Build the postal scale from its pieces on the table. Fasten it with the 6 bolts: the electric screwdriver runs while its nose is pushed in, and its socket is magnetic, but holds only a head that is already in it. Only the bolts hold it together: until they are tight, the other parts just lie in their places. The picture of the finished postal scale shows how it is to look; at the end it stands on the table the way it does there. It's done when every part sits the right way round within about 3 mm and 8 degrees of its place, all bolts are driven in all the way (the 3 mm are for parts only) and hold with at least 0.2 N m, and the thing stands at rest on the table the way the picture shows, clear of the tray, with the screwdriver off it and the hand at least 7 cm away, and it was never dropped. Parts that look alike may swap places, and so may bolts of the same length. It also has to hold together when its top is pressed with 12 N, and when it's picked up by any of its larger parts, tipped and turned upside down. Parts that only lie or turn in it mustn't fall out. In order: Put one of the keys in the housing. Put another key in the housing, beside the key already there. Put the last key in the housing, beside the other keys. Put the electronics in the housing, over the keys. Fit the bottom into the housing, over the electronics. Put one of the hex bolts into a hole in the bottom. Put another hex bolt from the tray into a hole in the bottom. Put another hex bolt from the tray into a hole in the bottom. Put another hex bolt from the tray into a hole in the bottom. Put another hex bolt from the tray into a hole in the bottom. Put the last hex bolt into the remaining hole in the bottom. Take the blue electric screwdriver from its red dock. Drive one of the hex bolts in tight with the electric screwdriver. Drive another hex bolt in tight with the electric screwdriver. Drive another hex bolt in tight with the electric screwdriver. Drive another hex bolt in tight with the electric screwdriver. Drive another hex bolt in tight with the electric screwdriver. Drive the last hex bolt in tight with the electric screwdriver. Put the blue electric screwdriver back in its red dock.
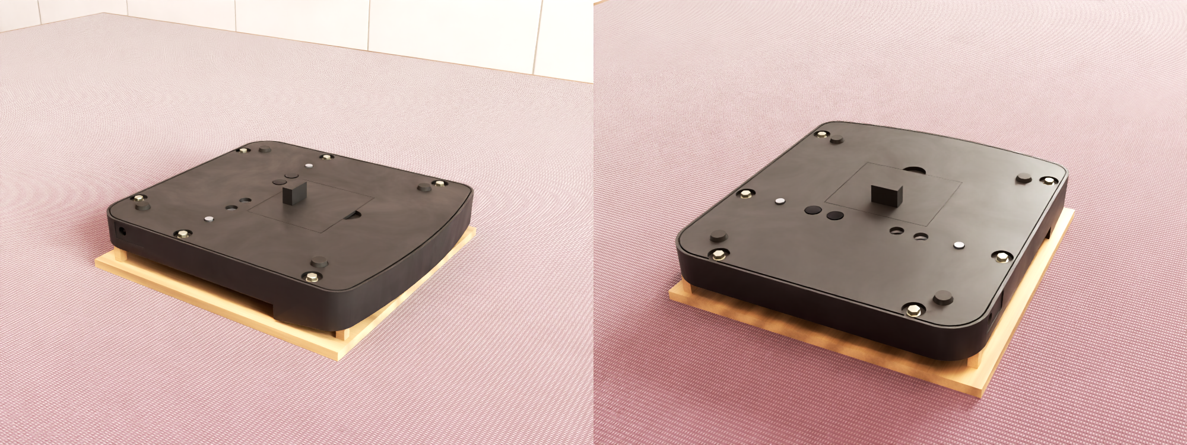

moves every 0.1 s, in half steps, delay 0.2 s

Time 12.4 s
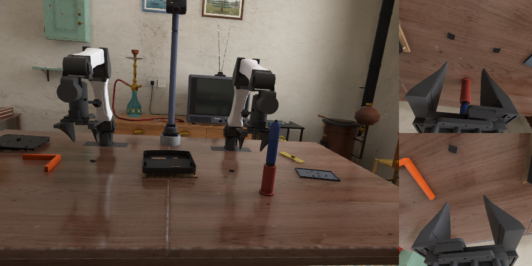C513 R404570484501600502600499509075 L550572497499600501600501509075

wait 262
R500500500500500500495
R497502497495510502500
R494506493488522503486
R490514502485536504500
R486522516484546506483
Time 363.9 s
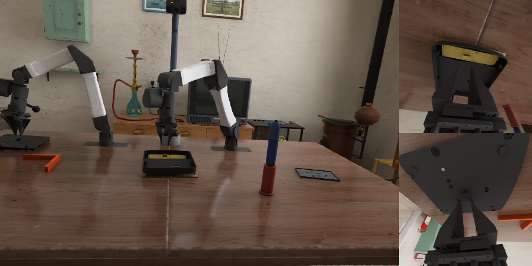C513 R310585542492597478598511514020 L471579519505600494598496520024

R501516507
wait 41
R500512504502500496500
R500510500498498495500
R501510498497498492500
R501514498496498489500
R498514499497500488500
R496514498497500488500
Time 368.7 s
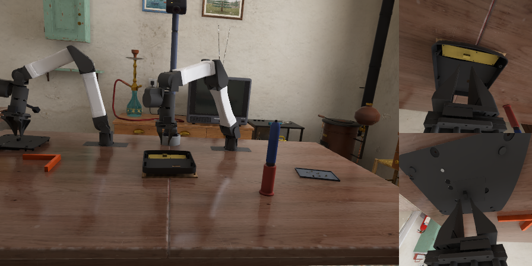C513 R311586542494597478598510514020 L471579519505600494598496520024

R496512498496500489500
R498512499
R500510500495500491500
R498510499
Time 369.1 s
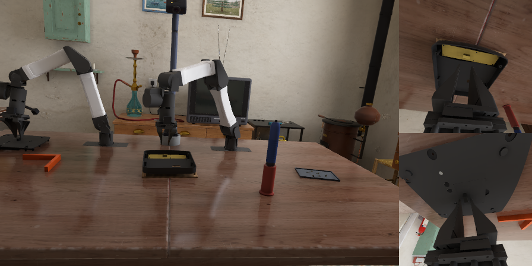C513 R311587542497597477599506514020 L471579519505600494598496520024

hold
R496506498
R496504500
R496504500497500497500
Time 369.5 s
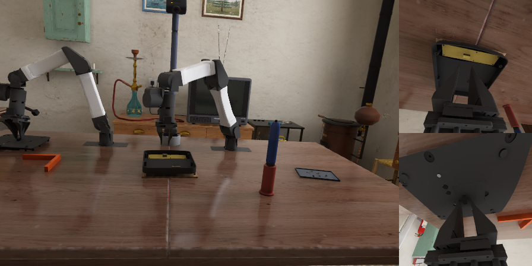C513 R311588542499597476599504514020 L471579519505600494598496520024

hold
hold
hold
hold
hold
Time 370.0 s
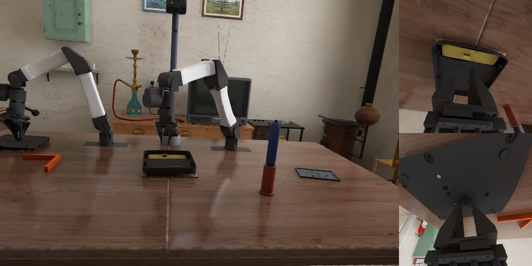C513 R311588542500597476599504513020 L471579519505600494598496520024

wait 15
R496500498
R497498497498500499500
R499496497499500502480
hold
hold
hold
hold
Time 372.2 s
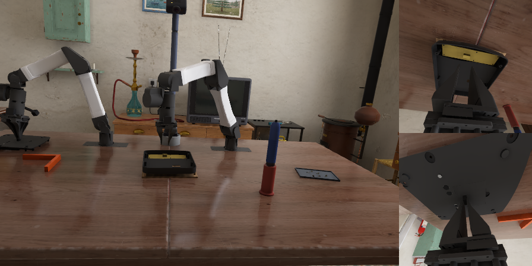C513 R311588542499597476599504514007 L471578519505600494598496520024

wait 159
R498488499 L511482496497504501500
R496470498498500505500 L527480494496510498500
R499454497 L548474491495516496500
R504446495498500504500 L575464485493520495500
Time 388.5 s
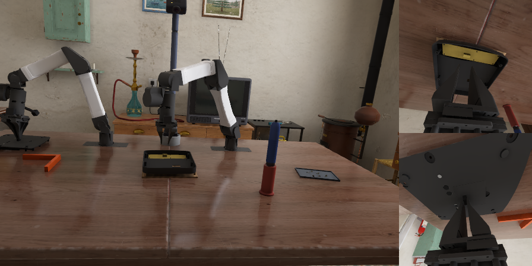C513 R311588542499597476599504514007 L471578519505600494598497520024

R507436494499500502500 L600456481492522492500
R503422493 L621452479492522492500
R499414488499500508500 L633450482491522490500
R497406477497498512500 L643454489492524488500
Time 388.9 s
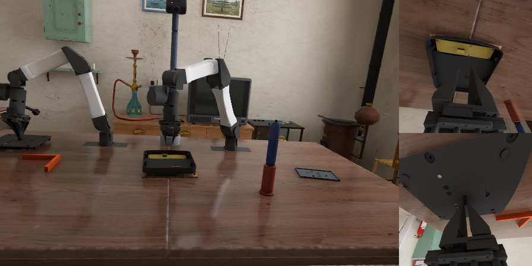C513 R312586542502597477599501514007 L479575517506599492599496514024

R500406461497494512500 L645456499495526487500
R506410437496488514500 L646458506495526487500
R516424415497484512500 L646460512496526485500
R531450396499478508500 L642462519496524485500
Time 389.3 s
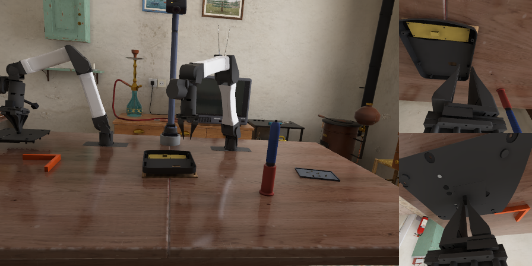C513 R312577538501597477599503517007 L501569514509599487599492506024

R544468380499474506500 L635466527498520486500
R554476369497470507500 L621472532499516487500
R561476363496470509500 L604478533499512487500
R567474363495470511500 L579484528
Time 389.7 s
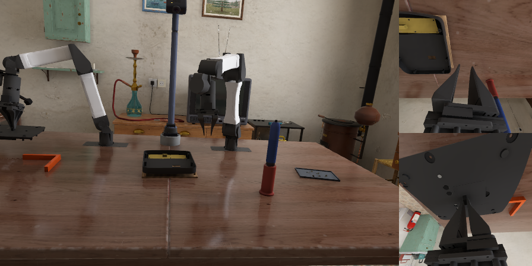C513 R317574523502597477596505529007 L517564515512598484599488501024

R572474368493470510500 L555490524501508492500
R576474372493470510500
R583478377493470510500
R591482383494470508500
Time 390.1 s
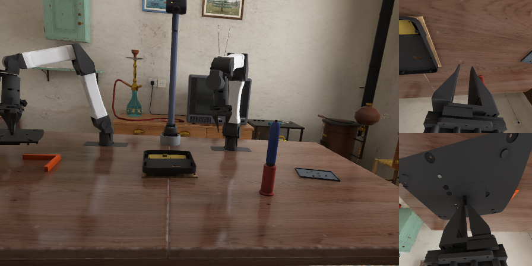C513 R329573504506597477589505546007 L528562519515597483599484498024

R601486390492470508500
R609486397493470506500 L512498507
R616484405491472505500
R620482411490472507500
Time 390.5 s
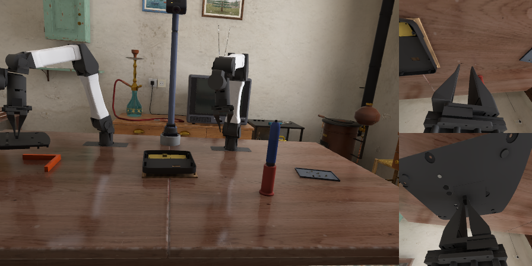C513 R345572488509597478578507562007 L529562519515597483599484497024

R625482415490472507500
R631484422490472507500
R635484428489472504500
R639484439489472504500
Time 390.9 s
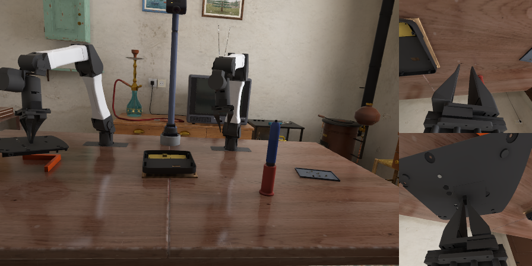C513 R365571477513597479566507575007 L529562519515597483599484496024

R643484449490472502500
R646482462488472501500
R649480470488472501500
R650480477487472501500
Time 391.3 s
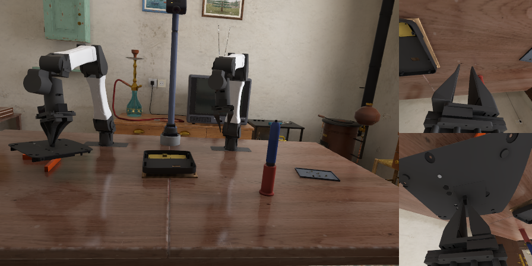C513 R387571471516597481552508585007 L529562519515597483599484496024

R650478483487472501500
R649478489487472499500
R646478497487474499500
R644480505488474497500
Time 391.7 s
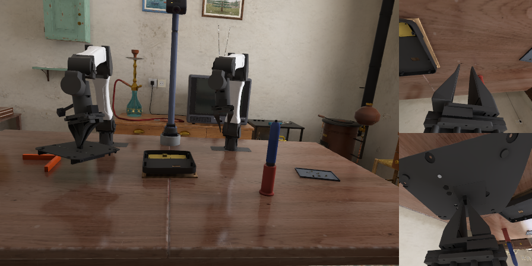C513 R410570471519597483536509593007 L529562519515597483599484496024

R647480515488474497500
R648480526488474497500
R649480535489472495500
R647480543489472495500
